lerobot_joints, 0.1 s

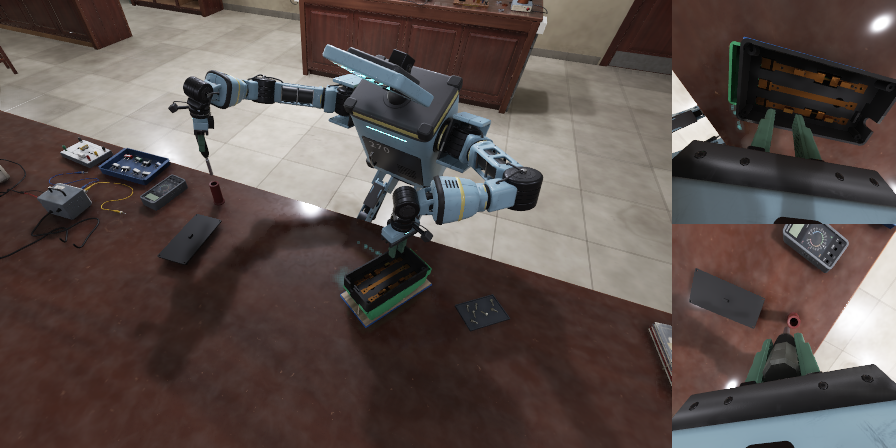R joints 129 58 -78 66 -102 102 -139, 590 -535 296, 17 -11 -98, -58 -82 0, 29. L joints 137 49 -109 107 -79 83 127, 495 252 171, -2 1 -100, 95 -32 -2, 26. Torso joints 380. Base. Camera 1175 502 1009, -57 -41 -72, -60 80 1
{"right_j1.pos": 128.9, "right_j2.pos": 58.1, "right_j3.pos": -77.8, "right_j4.pos": 66.1, "right_j5.pos": -101.9, "right_j6.pos": 102.2, "right_j7.pos": -139.1, "right_grip.pos": 26, "left_j1.pos": 137.1, "left_j2.pos": 48.9, "left_j3.pos": -108.6, "left_j4.pos": 106.9, "left_j5.pos": -79.5, "left_j6.pos": 83.0, "left_j7.pos": 126.6, "left_grip.pos": 23, "t1.pos": 380.4, "forward.pos": 0.0, "left.pos": 0.0, "turn_left.pos": 0.0}

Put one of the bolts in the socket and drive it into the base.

{"right_j1.pos": 129.0, "right_j2.pos": 57.9, "right_j3.pos": -77.8, "right_j4.pos": 66.3, "right_j5.pos": -102.0, "right_j6.pos": 102.4, "right_j7.pos": -138.8, "right_grip.pos": 17, "left_j1.pos": 137.0, "left_j2.pos": 49.1, "left_j3.pos": -108.6, "left_j4.pos": 106.9, "left_j5.pos": -79.5, "left_j6.pos": 83.0, "left_j7.pos": 126.4, "left_grip.pos": 23, "t1.pos": 380.5, "forward.pos": -2.8, "left.pos": 19.3, "turn_left.pos": 1.2}
